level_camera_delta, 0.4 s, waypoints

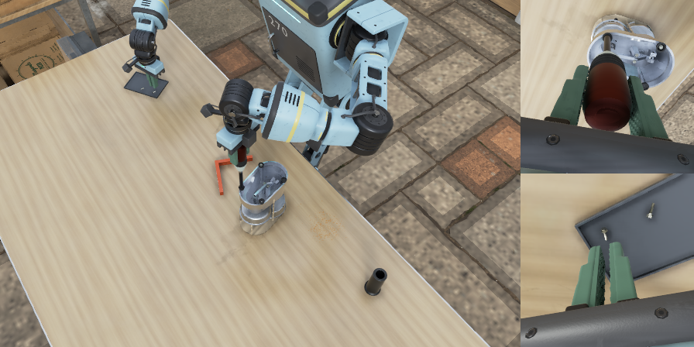R -404 1282 1273, 0 100 0, -82 0 58, 7. L -50 977 715, 0 100 0, 62 0 78, 37. Base. Camera 1327, 0 83 56, 100 0 0

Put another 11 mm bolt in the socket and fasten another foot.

R500500500500500500501 L500504500500500500490 B500500500
